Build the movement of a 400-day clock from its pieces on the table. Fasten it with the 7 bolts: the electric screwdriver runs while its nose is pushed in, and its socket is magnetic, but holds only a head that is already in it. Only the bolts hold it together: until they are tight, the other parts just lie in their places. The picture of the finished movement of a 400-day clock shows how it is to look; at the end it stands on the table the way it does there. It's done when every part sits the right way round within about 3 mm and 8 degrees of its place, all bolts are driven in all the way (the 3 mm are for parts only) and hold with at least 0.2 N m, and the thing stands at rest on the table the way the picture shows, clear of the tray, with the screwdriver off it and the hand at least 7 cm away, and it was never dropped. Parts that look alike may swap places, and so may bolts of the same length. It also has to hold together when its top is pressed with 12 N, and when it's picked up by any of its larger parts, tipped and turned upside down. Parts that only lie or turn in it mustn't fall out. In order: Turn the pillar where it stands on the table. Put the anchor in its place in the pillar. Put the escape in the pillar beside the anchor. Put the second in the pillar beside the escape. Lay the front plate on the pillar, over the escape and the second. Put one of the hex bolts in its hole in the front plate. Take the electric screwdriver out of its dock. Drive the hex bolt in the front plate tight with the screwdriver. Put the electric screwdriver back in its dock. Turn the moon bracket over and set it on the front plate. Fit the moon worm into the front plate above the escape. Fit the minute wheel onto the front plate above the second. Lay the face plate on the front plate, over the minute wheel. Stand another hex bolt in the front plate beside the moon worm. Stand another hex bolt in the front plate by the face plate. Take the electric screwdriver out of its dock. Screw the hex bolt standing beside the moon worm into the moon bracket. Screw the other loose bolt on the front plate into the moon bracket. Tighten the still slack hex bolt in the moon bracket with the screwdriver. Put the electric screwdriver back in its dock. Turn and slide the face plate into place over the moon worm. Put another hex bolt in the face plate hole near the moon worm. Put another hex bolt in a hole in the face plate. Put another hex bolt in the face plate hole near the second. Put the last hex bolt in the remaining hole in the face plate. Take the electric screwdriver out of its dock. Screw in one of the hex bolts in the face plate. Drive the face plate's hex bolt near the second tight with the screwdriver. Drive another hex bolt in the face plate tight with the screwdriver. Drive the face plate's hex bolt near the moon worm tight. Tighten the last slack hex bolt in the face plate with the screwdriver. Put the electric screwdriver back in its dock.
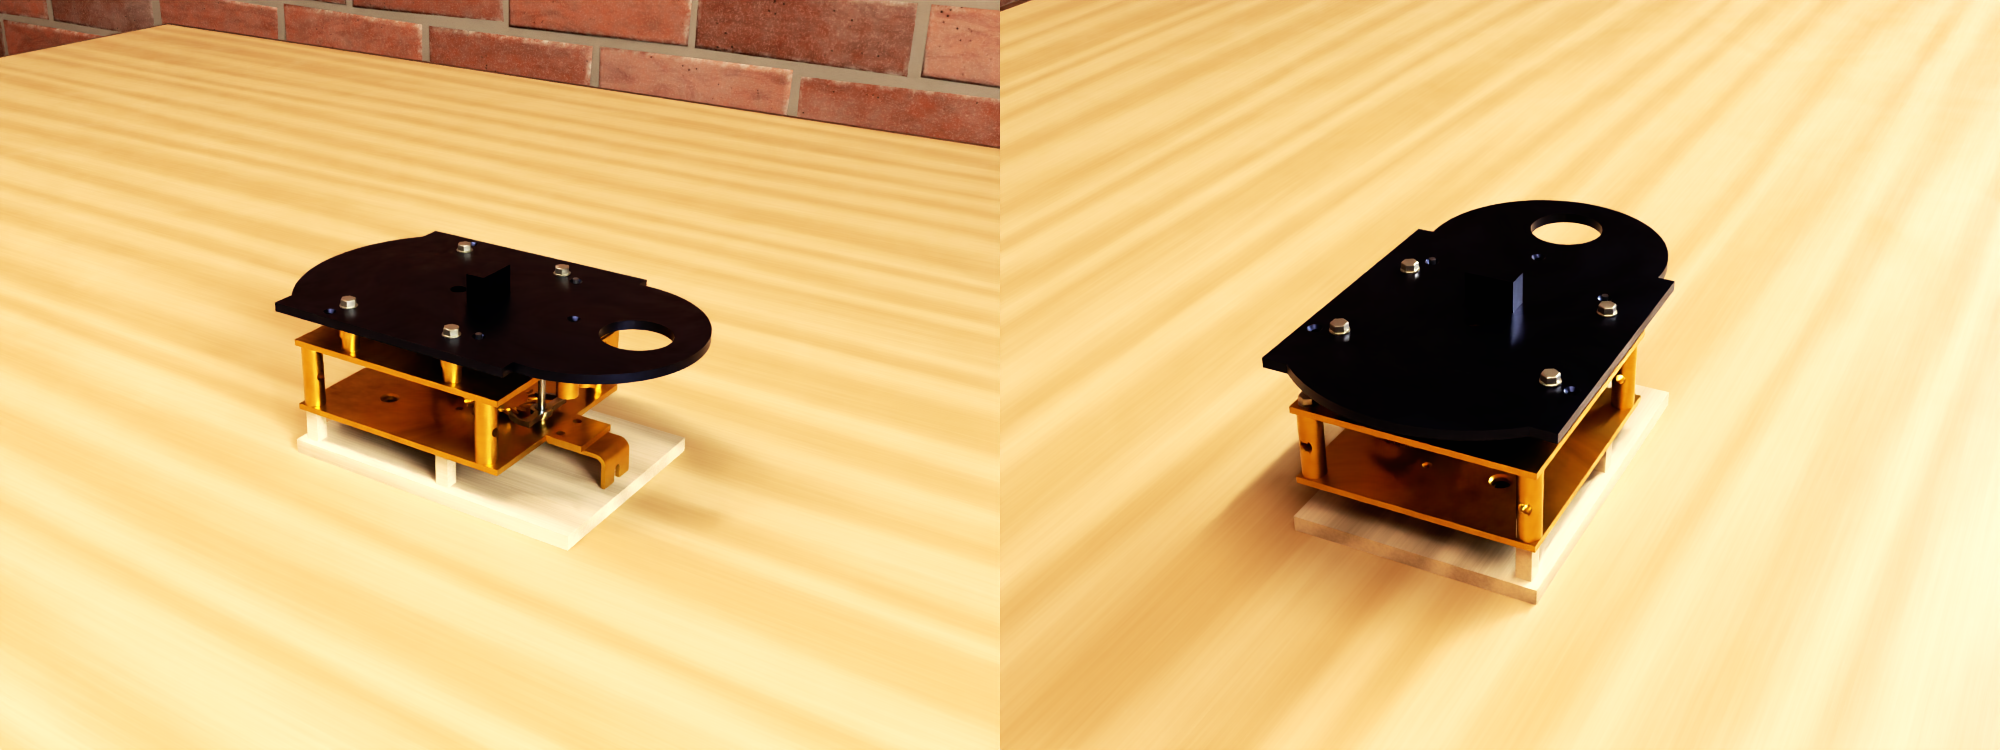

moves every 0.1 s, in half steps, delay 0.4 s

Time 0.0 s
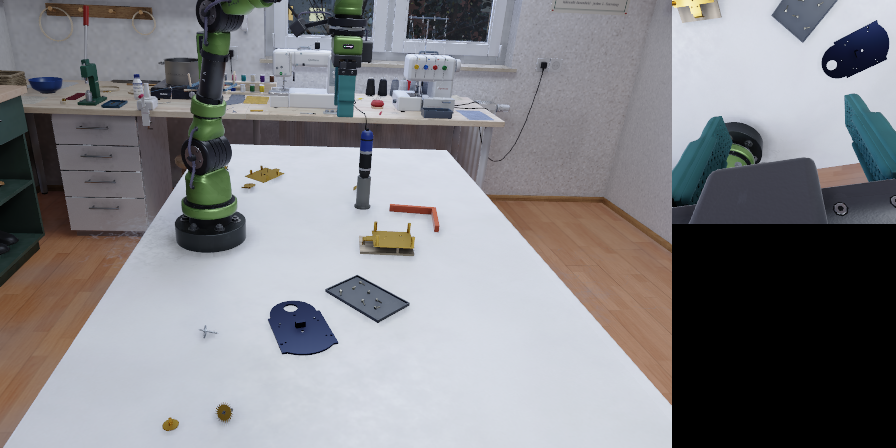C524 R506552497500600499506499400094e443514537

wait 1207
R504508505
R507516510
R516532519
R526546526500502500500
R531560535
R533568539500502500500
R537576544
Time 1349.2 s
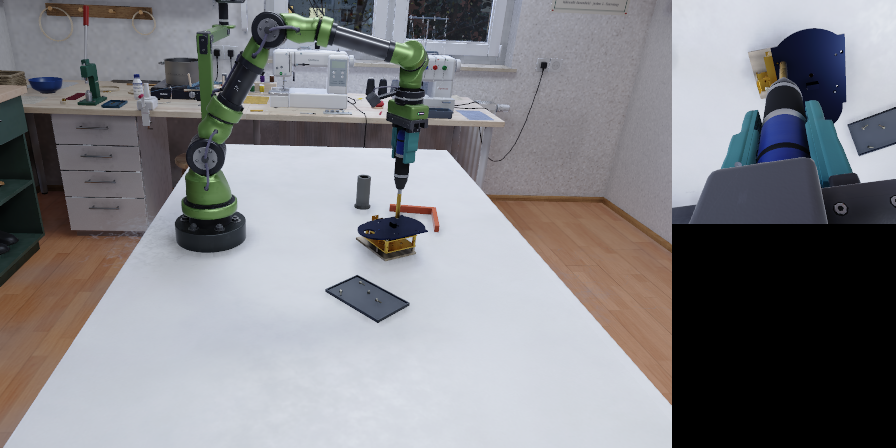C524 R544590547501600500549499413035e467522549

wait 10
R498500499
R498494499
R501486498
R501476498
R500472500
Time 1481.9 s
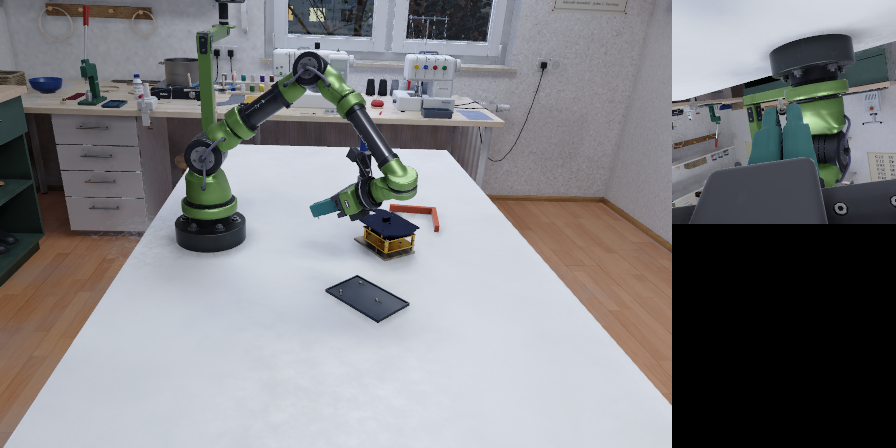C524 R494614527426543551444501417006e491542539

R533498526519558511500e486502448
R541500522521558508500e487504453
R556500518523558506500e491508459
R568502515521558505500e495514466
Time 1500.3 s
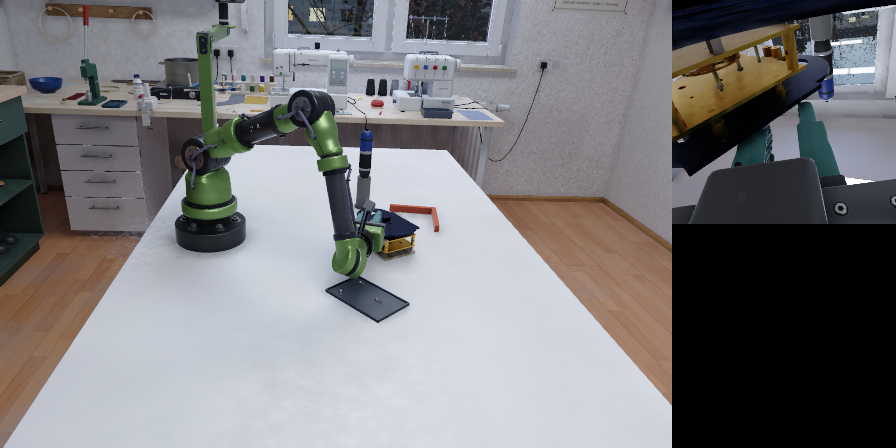C524 R528621539525497597403501525024e491554512

R493482455468474504500
R492492450458468504500
R492498450454466502500
R494502446454464499500
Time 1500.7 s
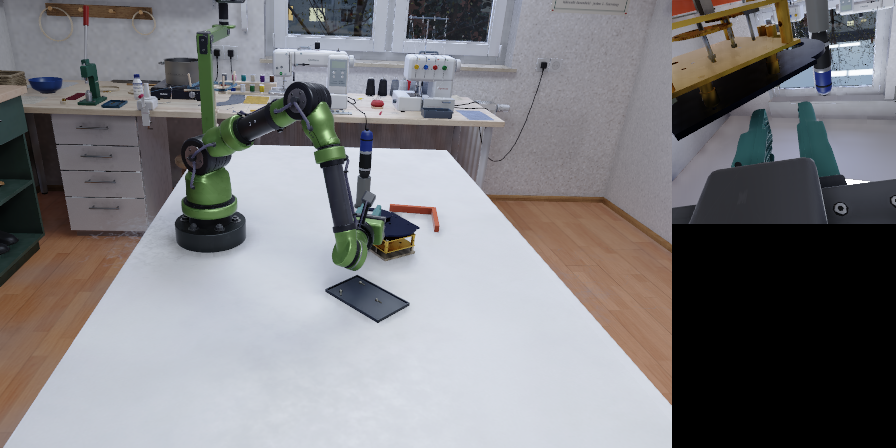C524 R527616536523501597403501523024e488549512

R492506443451462496500
R492510440449462492500
R493510438452462488500
R496510438455464487503
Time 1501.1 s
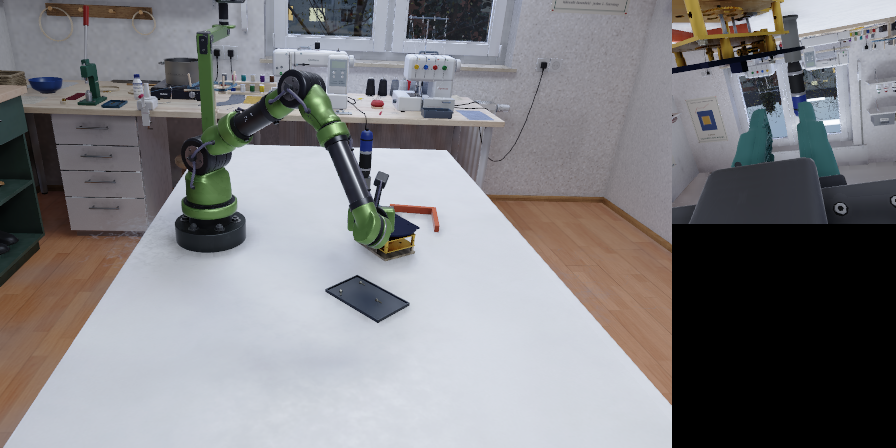C524 R525614525499532595400502498024e486546514

R499508437456464486500
R501508437457464481500e500484530
R501510437456464476495
R501516437457464474500
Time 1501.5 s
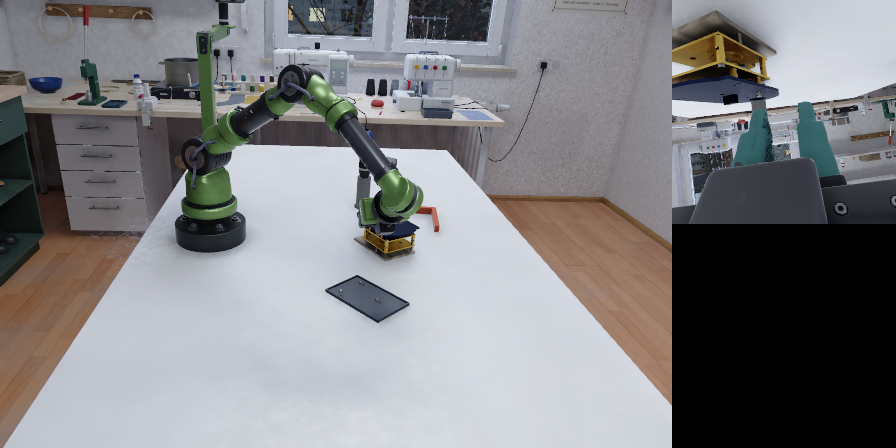C524 R523616512478564573405503469024e486544517

R505524435460464473500
R506538437466466473506
R507552443468468472500
R508560451471470472500
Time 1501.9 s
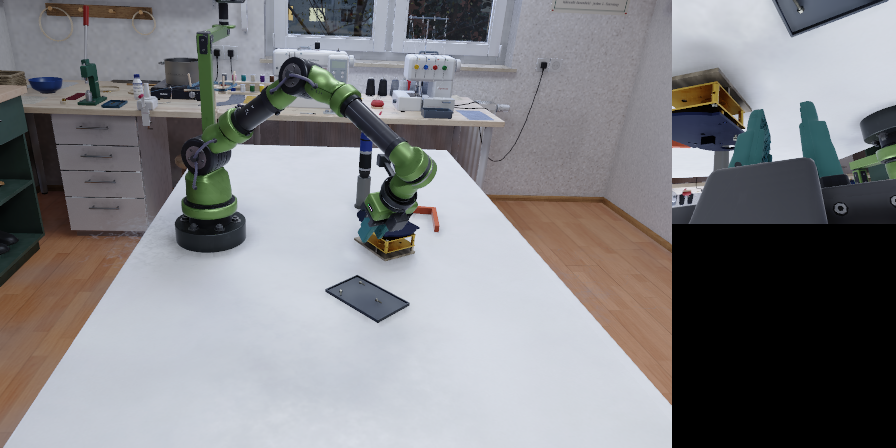C524 R524618498474587541417502444027e485539523

R508562459476474475500
R503552468482480480500
R502536477488488486500
R502518487493494493500
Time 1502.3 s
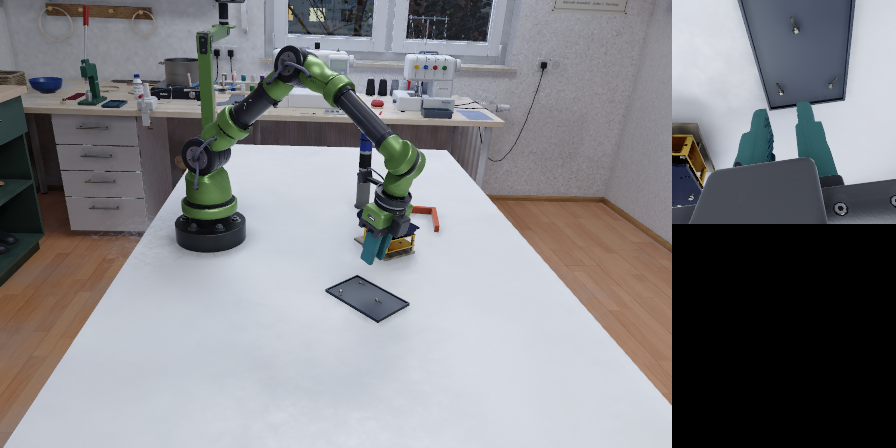C524 R525627485486598512435500424022e483536526

hold
R500502500
hold
hold
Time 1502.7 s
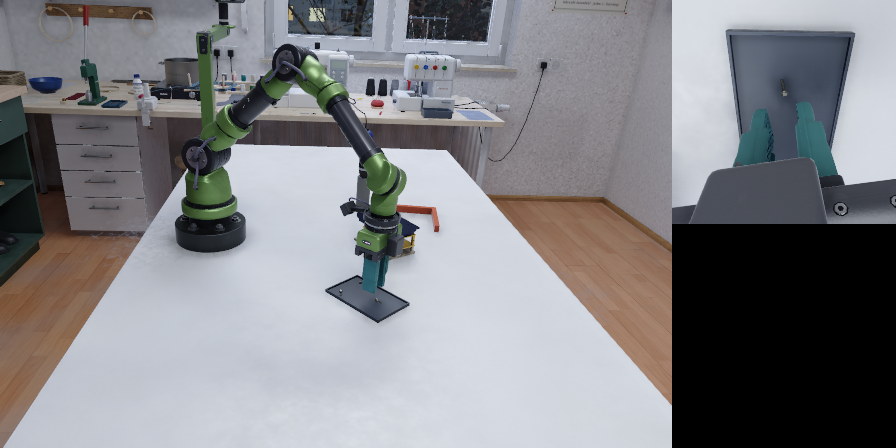C524 R526637479498600499445499417022e482536525

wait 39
R500506500500498500489
R499518502501496498500
R497526500
R498524499
R500516500
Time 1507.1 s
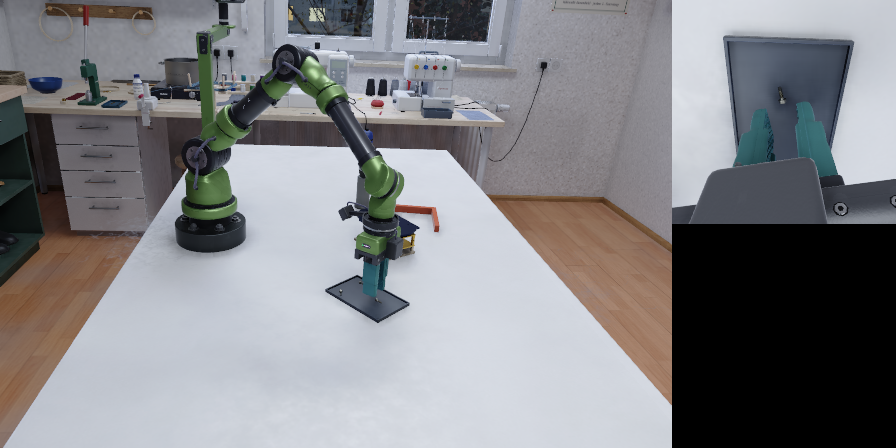C524 R526638478499600499445499416022e483537524

R500508500
hold
hold
hold
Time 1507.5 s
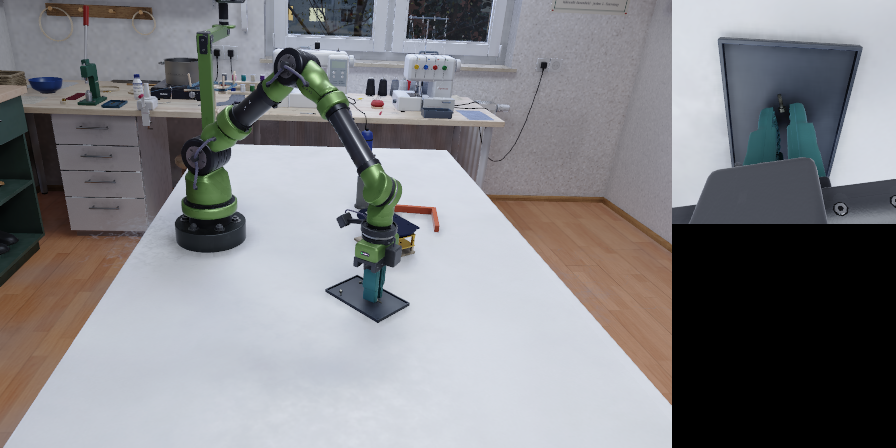C524 R525643478499600500447499415011e484538523

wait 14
R500500500499500502489
hold
hold
hold
hold
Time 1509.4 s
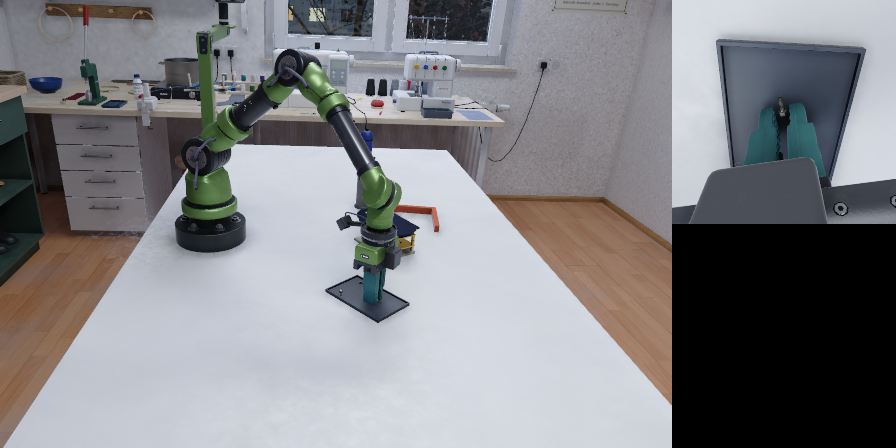C524 R525643478499600499447499415011e484538523

R500500500
hold
hold
hold
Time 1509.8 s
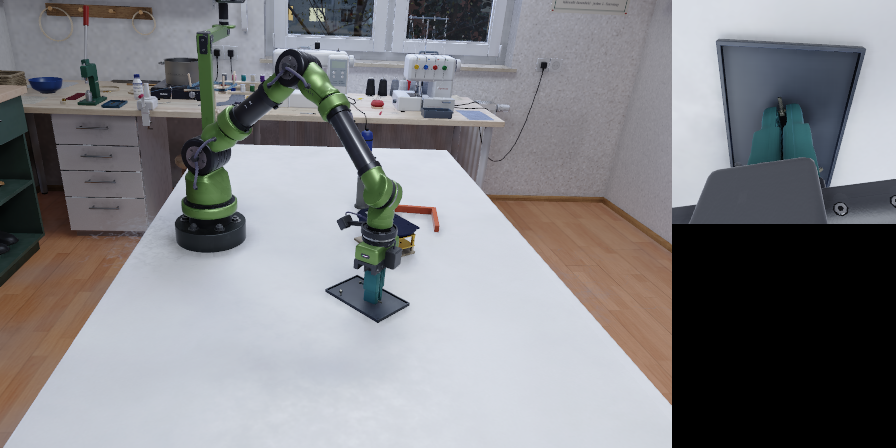C524 R525643478499600499447499415006e484538523

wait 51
R500496500
R499488502
R501476506502498501500
R502464511502494504500
R504444528505482514500
R508430547510470524500
R509428559510464530500
R507434562509462531500
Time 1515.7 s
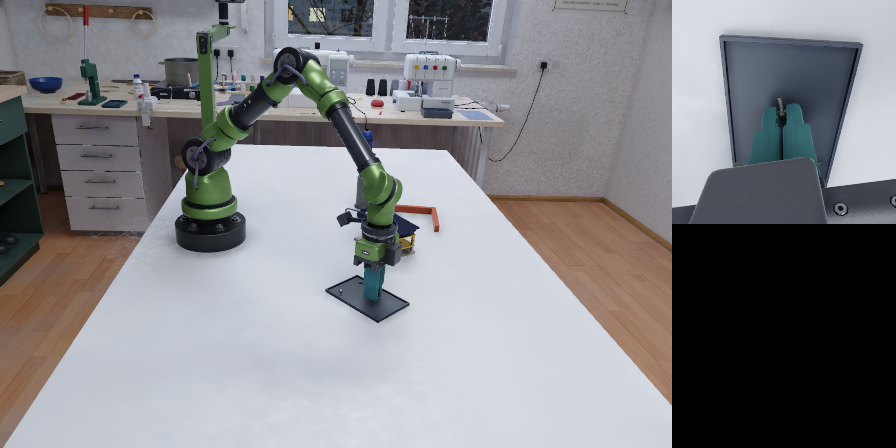C524 R526639479499600500448499415006e482536525

R506446564508460533500
R507460565507456537500
R510474569503454540500
R513484574499452542500
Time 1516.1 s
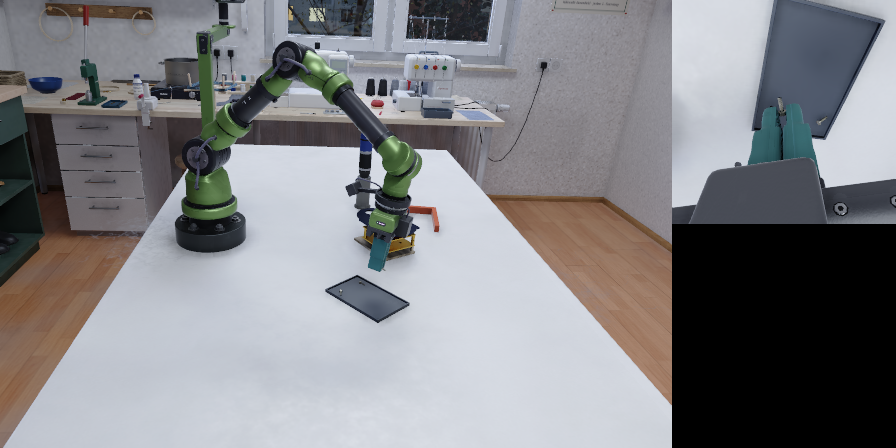C524 R527625489481598503468497405006e483535530

R514492572497452542500
R514496569495454541500
R513496567491454540500
R515494568486452539500
